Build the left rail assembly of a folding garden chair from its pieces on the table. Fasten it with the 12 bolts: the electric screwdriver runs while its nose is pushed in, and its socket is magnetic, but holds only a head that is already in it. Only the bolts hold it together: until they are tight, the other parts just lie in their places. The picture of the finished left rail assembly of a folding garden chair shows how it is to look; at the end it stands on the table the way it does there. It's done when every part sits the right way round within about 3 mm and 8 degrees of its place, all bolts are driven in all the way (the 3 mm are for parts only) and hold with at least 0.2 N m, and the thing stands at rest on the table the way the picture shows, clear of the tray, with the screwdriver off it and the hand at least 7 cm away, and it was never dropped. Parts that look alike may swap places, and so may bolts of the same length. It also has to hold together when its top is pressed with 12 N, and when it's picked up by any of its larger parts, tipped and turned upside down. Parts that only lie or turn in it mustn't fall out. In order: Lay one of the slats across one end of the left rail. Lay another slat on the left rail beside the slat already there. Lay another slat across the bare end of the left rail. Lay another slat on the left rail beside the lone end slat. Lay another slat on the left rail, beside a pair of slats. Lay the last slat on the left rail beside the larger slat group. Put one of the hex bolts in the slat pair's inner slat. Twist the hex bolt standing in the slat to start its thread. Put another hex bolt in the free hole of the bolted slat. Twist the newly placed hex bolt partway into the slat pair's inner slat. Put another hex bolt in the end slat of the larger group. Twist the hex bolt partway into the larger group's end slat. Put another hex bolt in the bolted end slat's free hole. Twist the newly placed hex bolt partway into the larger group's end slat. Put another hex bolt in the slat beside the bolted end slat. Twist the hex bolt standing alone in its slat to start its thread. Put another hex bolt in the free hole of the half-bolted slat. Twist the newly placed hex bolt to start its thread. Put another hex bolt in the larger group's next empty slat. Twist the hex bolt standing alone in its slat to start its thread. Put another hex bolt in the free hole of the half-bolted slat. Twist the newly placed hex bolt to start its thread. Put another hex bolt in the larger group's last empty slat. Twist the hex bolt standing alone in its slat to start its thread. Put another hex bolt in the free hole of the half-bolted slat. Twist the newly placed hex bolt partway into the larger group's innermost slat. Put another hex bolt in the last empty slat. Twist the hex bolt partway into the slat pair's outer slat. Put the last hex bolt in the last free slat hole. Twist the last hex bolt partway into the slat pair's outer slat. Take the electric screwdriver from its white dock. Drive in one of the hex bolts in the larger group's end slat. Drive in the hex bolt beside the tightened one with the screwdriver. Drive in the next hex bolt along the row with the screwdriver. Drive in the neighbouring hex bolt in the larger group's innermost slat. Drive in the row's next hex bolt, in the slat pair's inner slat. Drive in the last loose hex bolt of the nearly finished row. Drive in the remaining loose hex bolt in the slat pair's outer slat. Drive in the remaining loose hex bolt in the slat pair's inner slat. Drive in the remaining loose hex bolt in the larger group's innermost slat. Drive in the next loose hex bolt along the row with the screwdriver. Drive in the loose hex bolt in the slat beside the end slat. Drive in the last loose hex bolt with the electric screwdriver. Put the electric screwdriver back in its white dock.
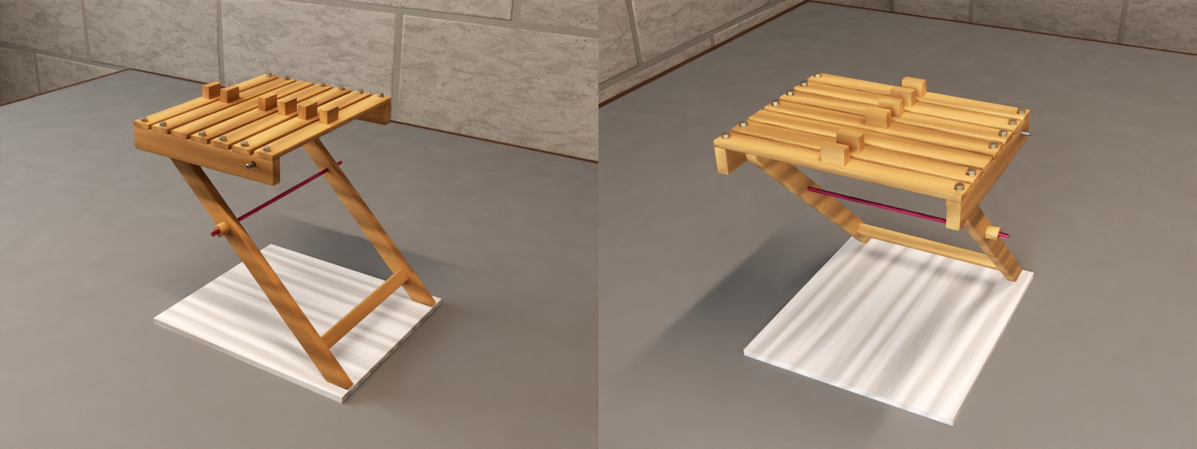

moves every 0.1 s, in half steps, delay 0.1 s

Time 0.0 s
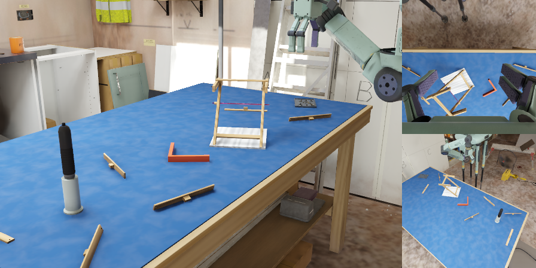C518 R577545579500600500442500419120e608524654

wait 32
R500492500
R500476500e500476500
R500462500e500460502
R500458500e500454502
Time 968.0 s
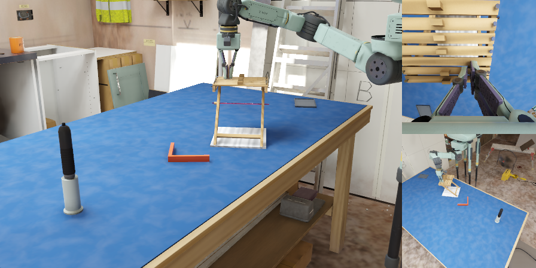C518 R525577659499600500401499513005e607539691

hold
hold
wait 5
R500498500
R500494500
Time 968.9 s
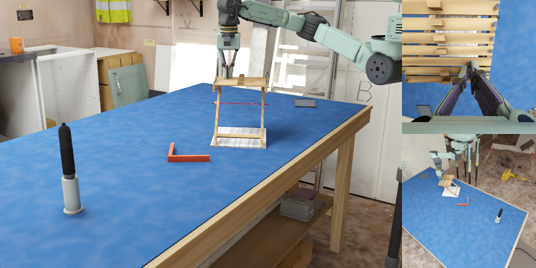C518 R525577659499600500401499513005e607539691

R500488500
R500484500
R500486500
R500488500
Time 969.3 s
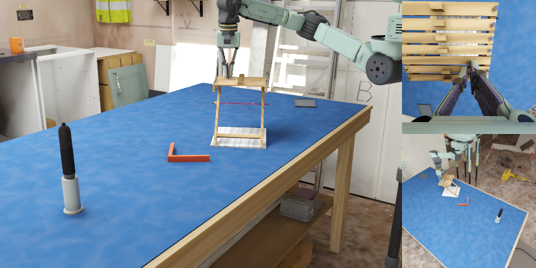C518 R525575659500600500401500513005e606538690

R496486504502496500500
R490484510502488500500
R482488518500478500500
R474496524500470500500
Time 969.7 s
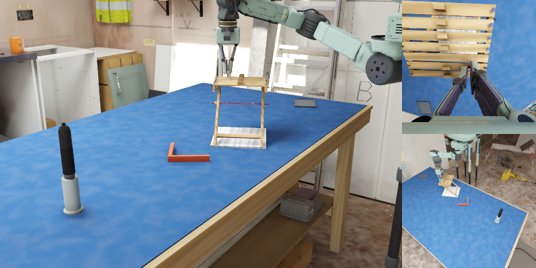C518 R524571661500600501400500507005e605536689

R470500528502466500500
R470502530504464500500
R474502526504468500500
R478502522502474500500
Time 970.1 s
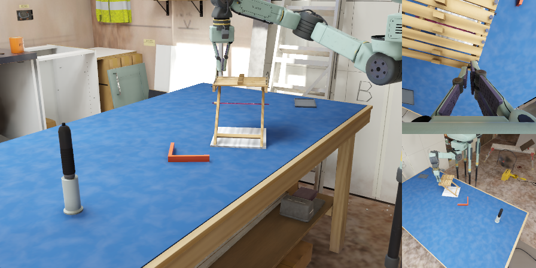C518 R518571666500600502402500483005e601537686

R486500514502484500500
R494500506
R498498500500498500500
R500500500
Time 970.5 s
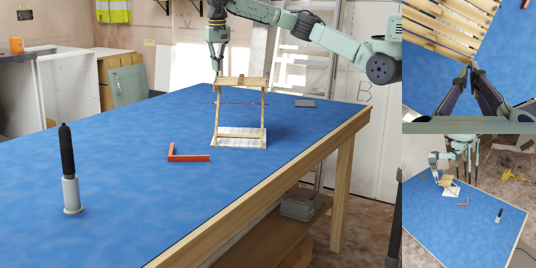C518 R515572669500600503404501473005e600538685

hold
hold
hold
Re504490500
hold
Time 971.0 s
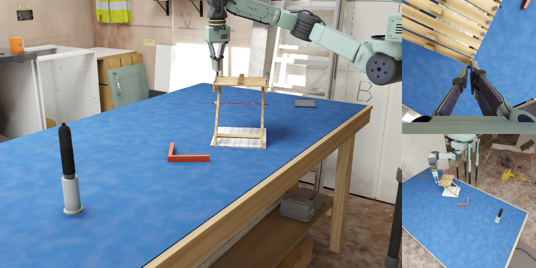C518 R515572669500600502404501473005e600538685

R500498500
hold
hold
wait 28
R500504498
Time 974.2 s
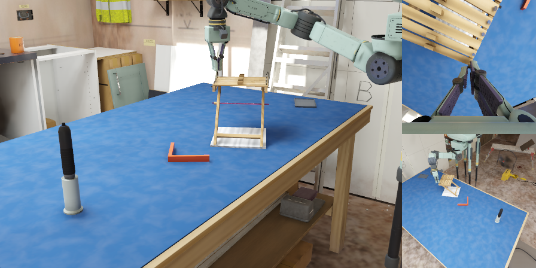C518 R515571669500600502404501473005e600536685

R500506498
R498508498500498502500
R498506498
R500506496
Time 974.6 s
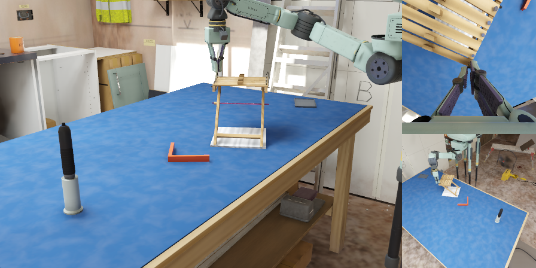C518 R515573668499600503404500472005e600537685

R500506498
R500506500
R500506500
R500506500
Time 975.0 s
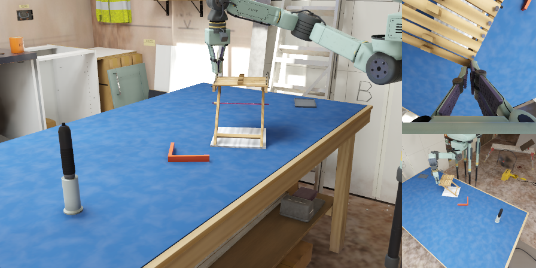C518 R515574668499600502404500472005e600538686

hold
R500504500
R500506500
R500506500
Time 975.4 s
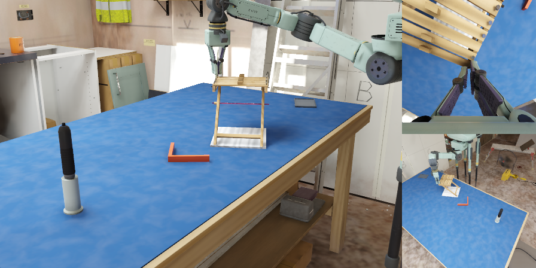C518 R515575668499600502404500472005e600538686

R500506500
hold
R500506500
hold
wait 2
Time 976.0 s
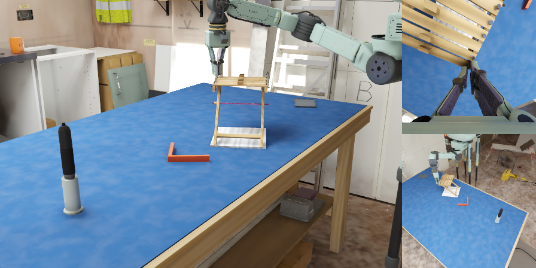C518 R515576668499600502404500472005e601538686

hold
hold
hold
hold
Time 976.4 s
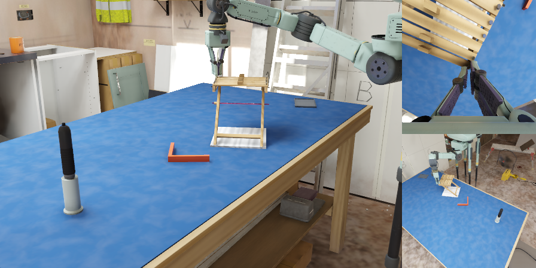C518 R515576668499600502404500472005e601538686

hold
R498504502
hold
R502504502
hold
R502504500
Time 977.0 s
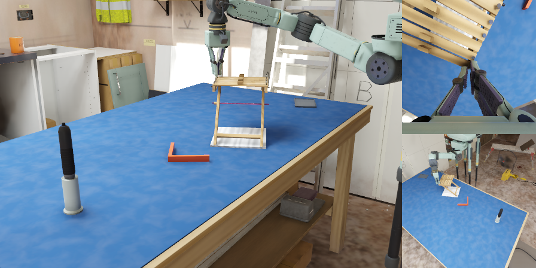C518 R515576668499600502404500472005e601539687

R502502498
R500502496
R498504496
hold
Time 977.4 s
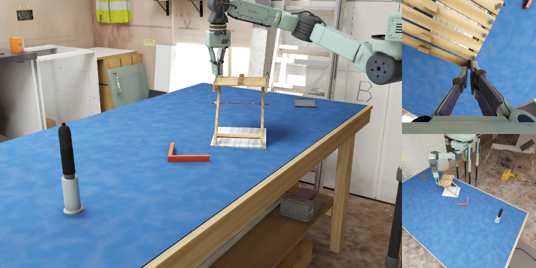C518 R515576668499600503404500472005e601538687

R496504500
hold
R500504502
R502504502
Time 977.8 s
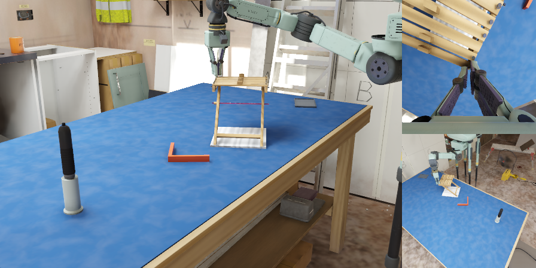C518 R515576668499600503404500472005e600539686

R504504502
R504504500
R502504498
R500504498
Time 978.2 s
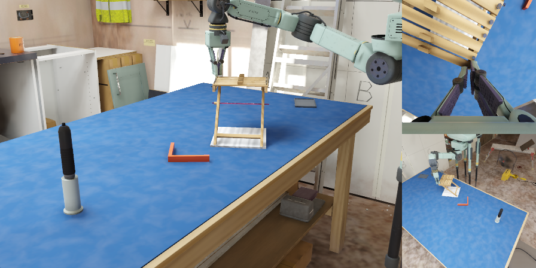C518 R515576668499600502404499472005e601539687

R500504498500520498500
R502504500500548498500
R504504500500564498500
R504504500500568500500
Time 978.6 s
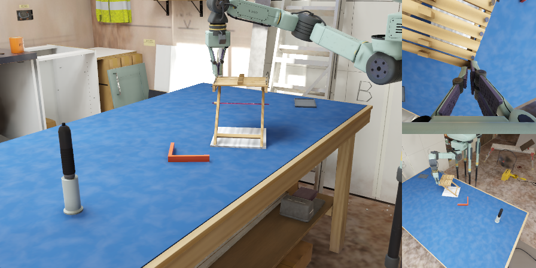C518 R516576668500600503400500494005e601538686

R504502498500570500500
R504504498500570500500
R504504498500570500500
R502504496500570500500
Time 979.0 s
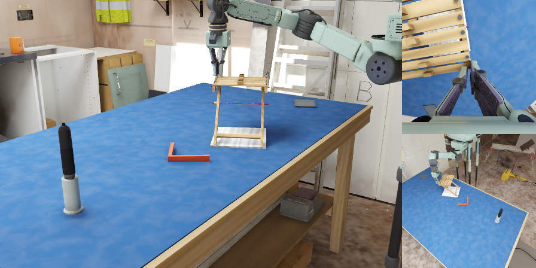C518 R517576668501600503409500542005e601536686

R502504496498570500500
R502504496498570500500
R502504496500570500500
R502504496500570500500
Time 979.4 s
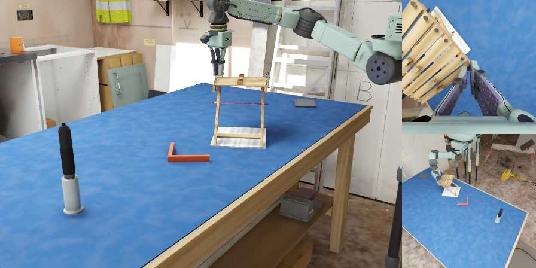C518 R517576668502600501442500581005e602534686

R500504496500568500500
R500504496500570500500
R500504494500570500500
R500504494500570500500
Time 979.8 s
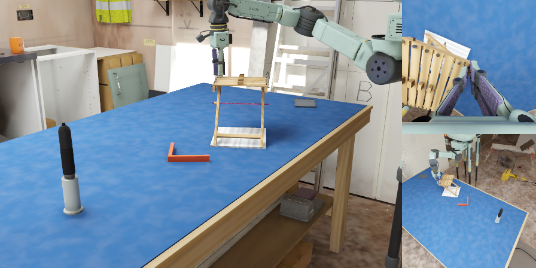C518 R518576667503600501488500599005e602532685

R498506496498570500500
R498506496498570500500
R498506496500550500500
hold
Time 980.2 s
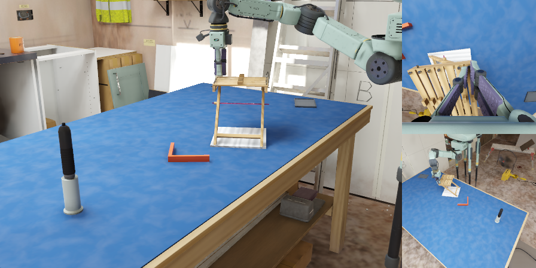C518 R518576666502600499531500595005e603531685

hold
R500506500498500498500
hold
hold
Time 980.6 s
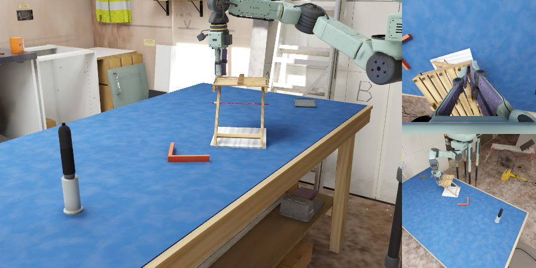C518 R517576666503600499541500591005e603531684

R500506500500500500500e504486494
hold
hold
R500504500500500500514
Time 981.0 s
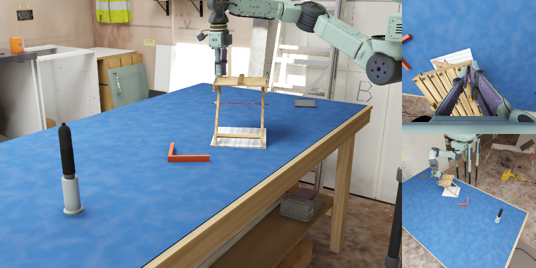C518 R517576666502600499541500591005e603529684

R500504500500500500506
hold
hold
R500500500498492500500
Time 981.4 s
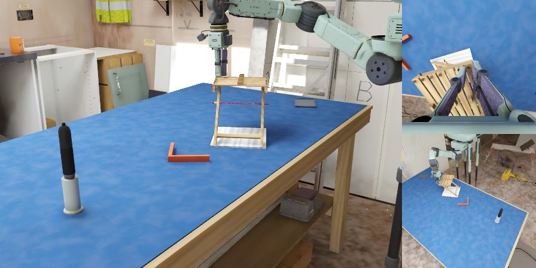C518 R518576666503600499541500591012e604529684

R500498500500480498500
R500498502500464498500
R500498504500446500500
R500500506500432500500
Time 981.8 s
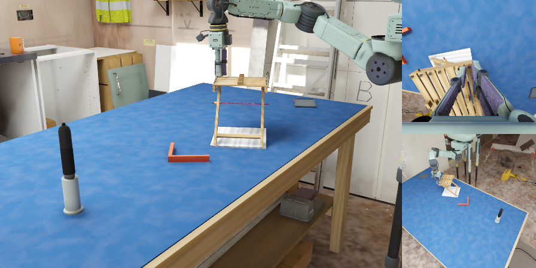C518 R517576666503600499523500597012e603530684

R500500504500430500500
R498500502500430500500
R500500504500428500500
R498500504500430500500
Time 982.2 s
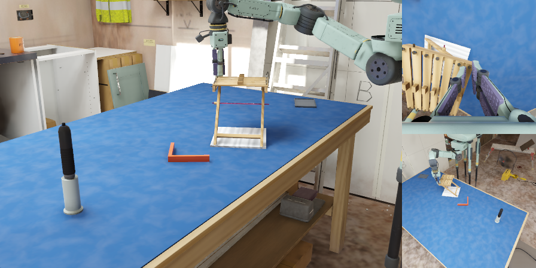C518 R517576667503600501473500596012e602532685

R498500504500428500500
R498502502500430500500
R498502502502430500500
R496500502500430500500
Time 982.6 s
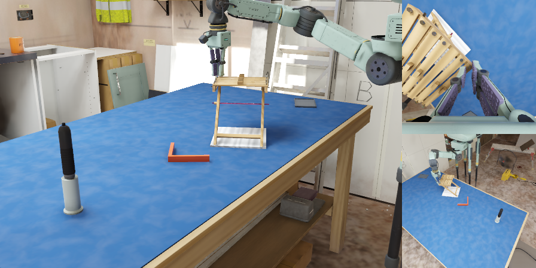C518 R517576668502600502433500574012e602534685

R496500502500430500500
R496500502500428500500
R496500502500430500500
R496500500500430500500
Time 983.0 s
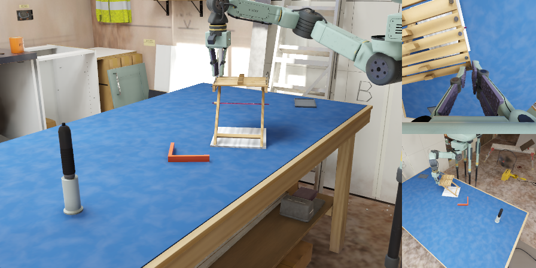C518 R516576668501600503405500531012e601535686

R496500498500430500500
R498500498500438500500
R498500500500460500500
R498500500500478500488
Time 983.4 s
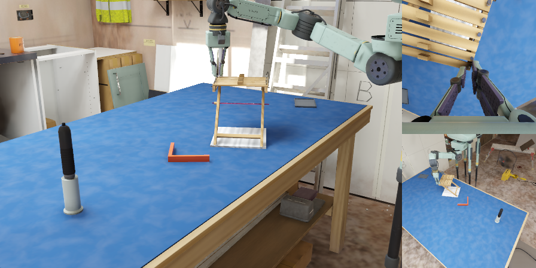C518 R516576668499600503402500482012e601537686

hold
R500500500
hold
R500502500
